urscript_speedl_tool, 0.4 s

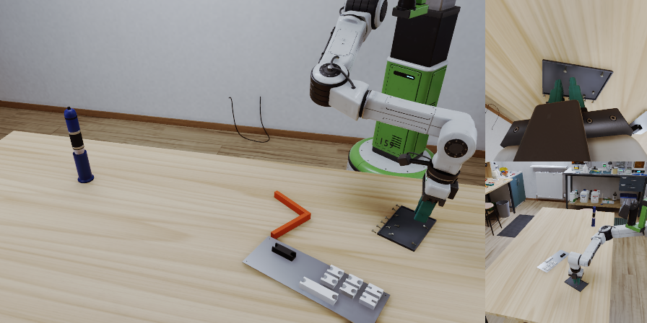R 450 677 832, -10 99 8, -35 4 -94, 15. Base. Camera 721, 0 53 85, 100 0 0

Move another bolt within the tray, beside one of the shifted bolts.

speedl(in_tool([-0.028, 0.008, -0.004, -0.09, 0.11, -1.26]), a=5)
rq_move(213)
set_base([0.000, 0.000, 0.000])
